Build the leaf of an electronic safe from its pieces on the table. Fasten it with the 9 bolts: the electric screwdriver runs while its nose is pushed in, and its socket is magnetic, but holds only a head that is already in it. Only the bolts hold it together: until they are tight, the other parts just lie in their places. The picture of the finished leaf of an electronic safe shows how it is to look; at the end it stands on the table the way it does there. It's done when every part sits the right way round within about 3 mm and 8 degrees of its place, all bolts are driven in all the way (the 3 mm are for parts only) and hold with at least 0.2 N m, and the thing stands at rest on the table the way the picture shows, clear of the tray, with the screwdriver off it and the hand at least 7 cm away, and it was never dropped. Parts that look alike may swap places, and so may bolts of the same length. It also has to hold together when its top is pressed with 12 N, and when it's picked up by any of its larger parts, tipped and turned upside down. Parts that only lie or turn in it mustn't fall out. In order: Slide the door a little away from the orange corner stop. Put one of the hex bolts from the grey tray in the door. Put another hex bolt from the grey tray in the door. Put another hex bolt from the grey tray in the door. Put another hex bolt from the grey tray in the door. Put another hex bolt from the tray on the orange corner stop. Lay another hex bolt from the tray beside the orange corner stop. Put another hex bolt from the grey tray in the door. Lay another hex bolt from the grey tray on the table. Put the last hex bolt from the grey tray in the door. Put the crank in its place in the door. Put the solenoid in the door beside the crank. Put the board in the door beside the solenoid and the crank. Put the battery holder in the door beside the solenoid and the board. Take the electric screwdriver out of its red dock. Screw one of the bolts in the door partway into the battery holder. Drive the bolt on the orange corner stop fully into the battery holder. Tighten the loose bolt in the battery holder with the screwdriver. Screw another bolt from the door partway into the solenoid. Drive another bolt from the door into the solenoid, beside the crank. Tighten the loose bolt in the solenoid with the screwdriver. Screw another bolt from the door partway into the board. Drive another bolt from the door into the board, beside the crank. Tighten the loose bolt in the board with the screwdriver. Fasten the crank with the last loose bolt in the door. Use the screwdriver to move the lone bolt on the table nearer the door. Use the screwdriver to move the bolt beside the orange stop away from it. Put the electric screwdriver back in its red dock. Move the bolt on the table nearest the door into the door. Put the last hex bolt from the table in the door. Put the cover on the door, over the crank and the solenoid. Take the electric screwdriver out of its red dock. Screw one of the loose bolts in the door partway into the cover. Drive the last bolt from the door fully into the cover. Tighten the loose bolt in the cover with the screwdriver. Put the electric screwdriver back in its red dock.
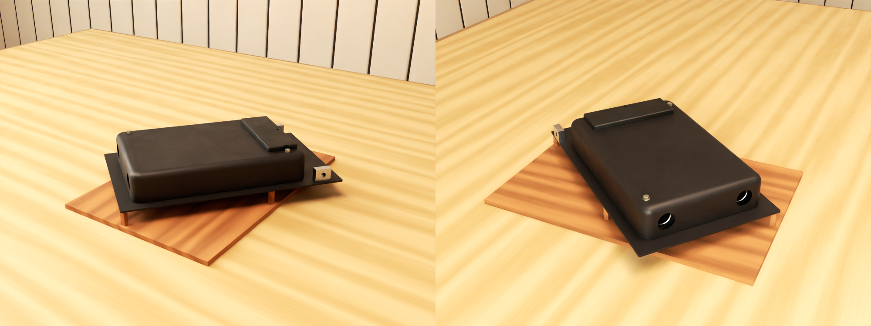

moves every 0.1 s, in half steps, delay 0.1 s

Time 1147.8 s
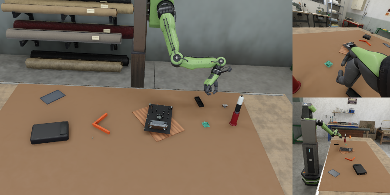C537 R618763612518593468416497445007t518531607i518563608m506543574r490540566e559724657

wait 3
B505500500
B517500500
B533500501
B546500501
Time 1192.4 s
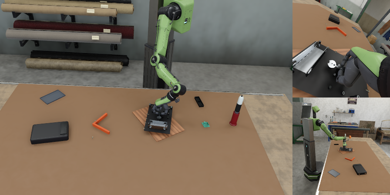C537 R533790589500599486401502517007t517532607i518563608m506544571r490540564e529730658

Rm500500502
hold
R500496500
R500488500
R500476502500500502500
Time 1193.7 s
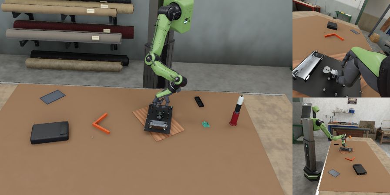C537 R533779592497596471401501516007t517531607i518563608m506544574r490540566e519732662

hold
hold
hold
hold
hold
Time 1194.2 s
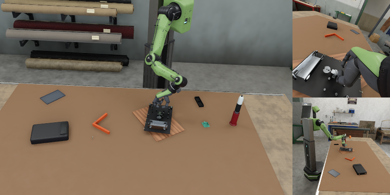C537 R533779592497596472401501516007t517531607i518563608m506544574r490540566e520732662

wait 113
Rt500498500i499501500
R500488500496498501500t499491500i498510499
R498472500492494502500t498485501i498515500
R496458501488490502500i499513500
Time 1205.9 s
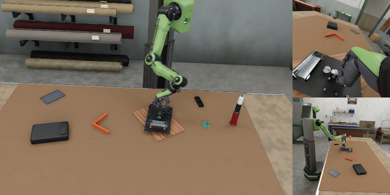C537 R533777592497595470401501515015t517526607i517569608m506544574r490540566e518732663

R496450499486490503500
R500448500484488503500
R503452504486488503500
R503468505490492502500
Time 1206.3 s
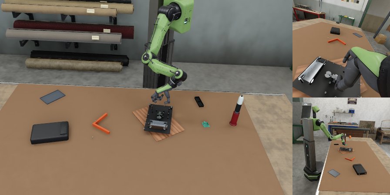C537 R533768591497592462400501508030t515516608i516578608m506544574r490540566e512730663

hold
R500498500
hold
hold
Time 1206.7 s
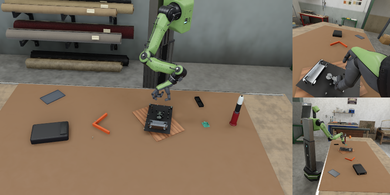C537 R533764592498591458400500505030t515516608i516579608m506544574r490540566e510729663

hold
R502500500 B500500503
R508498500502498498500 B500500511
R520498498501494496500 B500500522
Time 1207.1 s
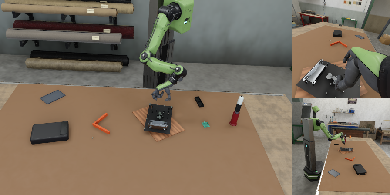C537 R535764591499591458400501503030t515516608i516579608m506544574r490540566e511729663

R532496498501490494500 B500500533
R538494498503490493500 B500500542
R540494500503490493500 B500500551
R538494502503490494500 B500500559
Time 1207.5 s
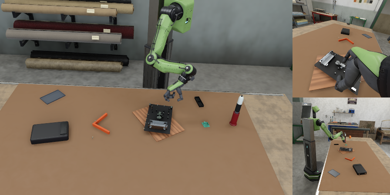C537 R557763590509591460401505488030t515516608i516579608m506544574r490540566e520730660

R536496503504490494500 B500500566
R534496503504490494500 B500500572
R530498507502492494500 B500500578
R525498508502492496500 B500500581
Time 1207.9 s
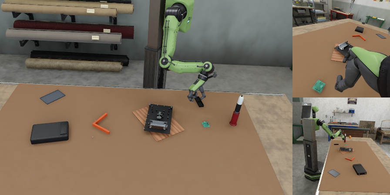C537 R602763597524592468409510460030t515516608i516579608m506544574r490540566e550731655

R519496507503494496500 B500500584
R515498507 B500500586
R509500504501498498500 B500500585
R505500504 B500500584
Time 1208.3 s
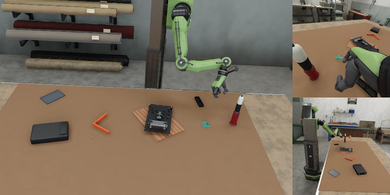C537 R642763614533591477423512437030t515516608i516579608m506544574r490540566e576732658

R500500500 B500500581
R495500497 B500500577
R489500492497504501500 B500500571
R486500489496506502500 B500500565
